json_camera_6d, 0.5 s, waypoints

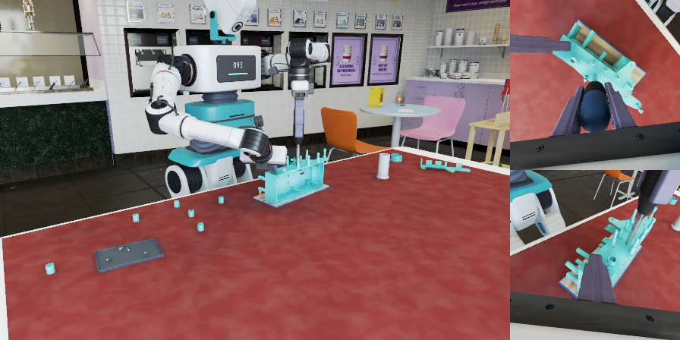R 59 -9 1177, 24 24 94, 96 6 -26, 0. L 142 -123 1198, 2 96 29, 6 -29 96, 35. Base. Camera 462, -1 -95 -30
{"right": {"position": [0.059, -0.009, 1.177], "rotation": [0.113, -0.970, 0.214, 0.965, 0.056, -0.257], "gripper": 0.000}, "left": {"position": [0.142, -0.123, 1.198], "rotation": [-0.998, -0.002, 0.062, 0.060, -0.289, 0.955], "gripper": 0.035}, "base": [0.000, 0.000, 0.000]}

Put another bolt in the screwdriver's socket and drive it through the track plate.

{"right": {"position": [0.057, -0.008, 1.176], "rotation": [0.131, -0.963, 0.235, 0.965, 0.070, -0.254], "gripper": 0.000}, "left": {"position": [0.142, -0.133, 1.194], "rotation": [-0.998, -0.004, 0.063, 0.062, -0.293, 0.954], "gripper": 0.025}, "base": [0.000, 0.000, 0.000]}
